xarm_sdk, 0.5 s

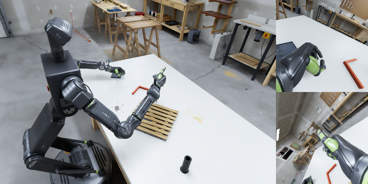R 612 -104 297, 16 99 -3, 99 -16 4, 0, tips 69 93 79, 22 38 71, 5 32 60, -12 29 58, -27 39 70. L 562 320 60, 42 -72 -55, -85 -52 3, 0, tips 17 -36 106, 18 -58 108, 6 -43 74, -10 -40 66, -21 -39 59. Base. Camera -55 -1004 942, 41 70 -59, 88 -48 4
right.set_servo_cartesian([611.6, -103.6, 296.7, 128.7, -87.3, 132.1])
right.set_gripper_position(0)
right.move_thumb(68.6, 93.0, 79.2)
right.move_index(21.5, 38.4, 70.5)
right.move_middle(5.4, 31.9, 59.8)
right.move_ring(-11.5, 29.4, 57.5)
right.move_little(-27.3, 38.7, 70.3)
left.set_servo_cartesian([561.6, 319.6, 59.7, 176.8, -56.5, -55.9])
left.set_gripper_position(2)
left.move_thumb(17.4, -35.6, 106.1)
left.move_index(18.3, -58.3, 107.6)
left.move_middle(6.1, -43.3, 74.1)
left.move_ring(-9.7, -40.5, 66.0)
left.move_little(-20.9, -39.2, 59.3)
base.move(0.0, 0.0, 0.0)

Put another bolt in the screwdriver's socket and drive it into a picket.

right.set_servo_cartesian([637.4, -166.4, 269.0, 67.9, -83.5, 189.0])
right.set_gripper_position(2)
right.move_thumb(64.7, 95.2, 79.4)
right.move_index(21.7, 39.9, 66.0)
right.move_middle(5.4, 35.7, 56.1)
right.move_ring(-11.9, 31.6, 53.6)
right.move_little(-27.5, 39.7, 68.8)
left.set_servo_cartesian([556.4, 366.9, 42.7, 177.8, -35.4, -51.5])
left.set_gripper_position(3)
left.move_thumb(17.4, -35.7, 106.1)
left.move_index(17.9, -57.8, 107.5)
left.move_middle(6.0, -43.5, 74.4)
left.move_ring(-9.8, -40.6, 65.5)
left.move_little(-21.1, -39.6, 59.0)
base.move(0.0, 0.1, 0.0)
